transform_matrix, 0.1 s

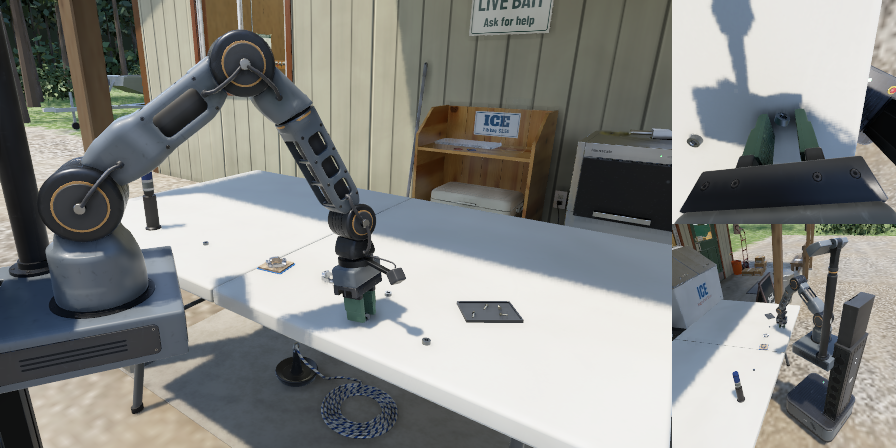R 513 -51 17, 7 -12 -99, -85 -53 0, 28. Base. Camera 154 -773 475, 37 87 -32, 92 -39 0
matrix: 0.521 -0.850 0.072 0.513 -0.841 -0.526 -0.125 -0.051 0.144 0.004 -0.990 0.017; gripper: 0.028
base: 0.000 0.000 0.000

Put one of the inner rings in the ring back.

matrix: 0.753 -0.646 0.122 0.515 -0.637 -0.763 -0.109 -0.057 0.163 0.005 -0.987 0.020
